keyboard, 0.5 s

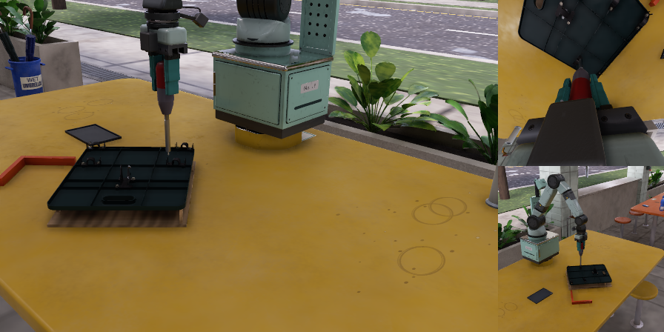R -170 256 1021, 0 100 0, -72 0 70, 35. Camera 479, 1 39 92, 100 -2 0

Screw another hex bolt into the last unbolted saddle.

> d1 f2 s1 x10
